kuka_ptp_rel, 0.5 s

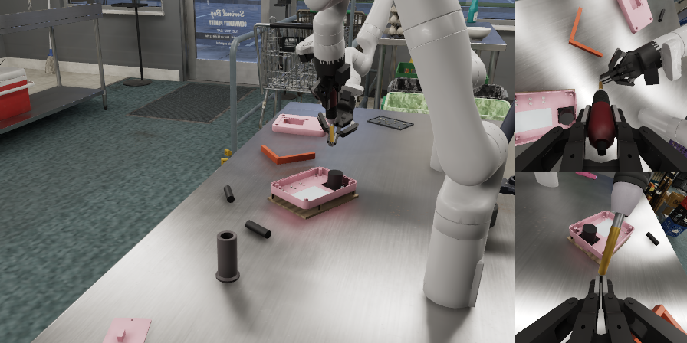R joints -52 55 -44 127 -37 30 157, 388 -200 99, 4 81 -58, 97 11 23, 2. L joints 19 25 -32 98 -8 40 -11, 383 -97 246, 1 -47 -88, -50 -77 40, 29. Camera 152 1186 579, 29 -87 -39, -95 -32 0

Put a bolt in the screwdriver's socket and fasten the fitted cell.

R: PTP_REL {A1 0.50, A2 -0.39, A3 0.35, A4 -0.47, A5 -0.32, A6 0.62, A7 -1.25}
R: GRIP(0.0)
L: PTP_REL {A1 -9.70, A2 4.47, A3 -15.64, A4 -0.51, A5 14.07, A6 -0.06, A7 11.23}
L: GRIP(0.0)
